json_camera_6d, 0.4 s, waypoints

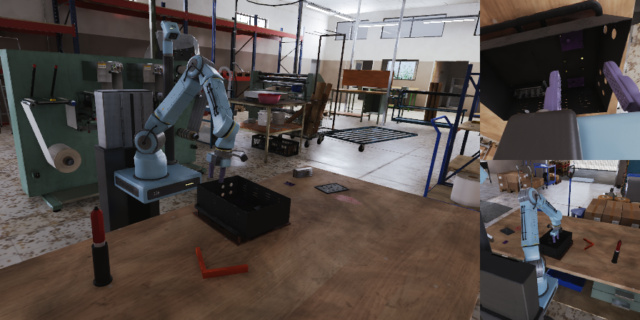R -75 73 1172, -13 97 22, -65 -25 72, 55. Base. Camera 559, 4 -96 -28
{"arm": {"position": [-0.075, 0.073, 1.172], "rotation": [-0.746, 0.050, -0.664, -0.653, -0.247, 0.716], "gripper": 0.055}, "base": [0.000, 0.000, 0.000]}

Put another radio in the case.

{"arm": {"position": [-0.075, 0.073, 1.172], "rotation": [-0.746, 0.050, -0.664, -0.653, -0.247, 0.715], "gripper": 0.055}, "base": [0.000, -0.022, 0.000]}
